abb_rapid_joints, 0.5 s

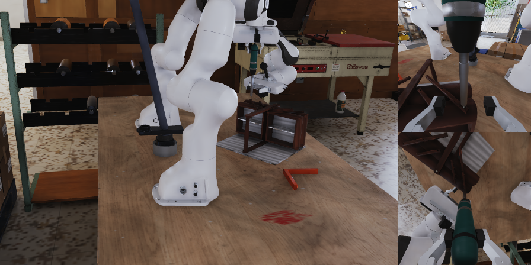R joints 35 16 25 90 -7 75 -15, 421 170 389, 1 0 -100, -97 26 -1, 31. L joints -11 31 18 113 34 109 29, 439 181 212, -86 -50 -13, -50 87 0, 56. Camera -231 -1581 674, 22 91 -34, 98 -22 3
T_ROB_R: MoveAbsJ [34.6,16.3,24.7,90.1,-7.2,75.3,-14.5], vmax, fine, tool0;
T_ROB_R: g_MoveTo 30.6;
T_ROB_L: MoveAbsJ [-11.1,30.7,18.1,112.6,34.4,108.8,28.7], vmax, fine, tool0;
T_ROB_L: g_MoveTo 55.7;

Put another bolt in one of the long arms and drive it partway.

T_ROB_R: MoveAbsJ [34.7,16.3,24.7,90.2,-7.2,75.3,-14.4], vmax, fine, tool0;
T_ROB_R: g_MoveTo 0.3;
